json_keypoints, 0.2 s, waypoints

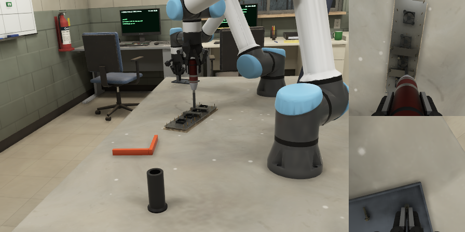R 596 -717 28, -1 -1 -100, 79 -61 0, 2. L 409 -50 204, 0 -1 -100, 98 -18 1, 36. Camera 209 1367 463, 19 -93 -31, -98 -18 -5
{"right": {"points": [597.7, -715.8, 148.1, 587.8, -710.5, 28.2, 605.0, -723.6, 28.1]}, "left": {"points": [408.7, -49.1, 324.0, 436.8, -54.8, 204.2, 381.6, -45.0, 203.9]}}

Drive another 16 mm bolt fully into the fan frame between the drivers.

{"right": {"points": [597.8, -715.8, 147.7, 588.5, -710.9, 27.7, 604.4, -723.1, 27.7]}, "left": {"points": [408.8, -48.9, 322.5, 432.0, -53.8, 202.6, 386.1, -45.6, 202.5]}}
